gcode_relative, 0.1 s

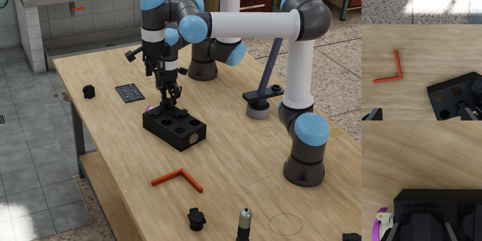R 383 -94 875, -1 -1 -100, -33 94 0, 49. L 541 148 1124, 0 0 -100, 0 -100 0, 85. Camera 1084 1538 1946, -35 -76 -55, -91 41 2

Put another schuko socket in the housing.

T1 G91 G1 X-0.4 Y0.0 Z-2.0 A0.0 B0.0 C0.0 S35.2
T2 G91 G1 X0.0 Y0.1 Z0.0
